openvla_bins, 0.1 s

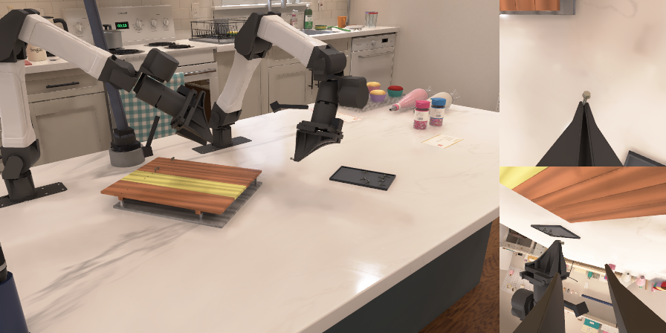R -109 -64 1046, 83 43 35, -44 12 89, 40. L 121 -24 1077, -23 97 3, 50 9 86, 2. Camera 1209, -3 -93 -37

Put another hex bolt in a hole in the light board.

143 122 129 130 145 119 135 112 121 124 127 108 139 0
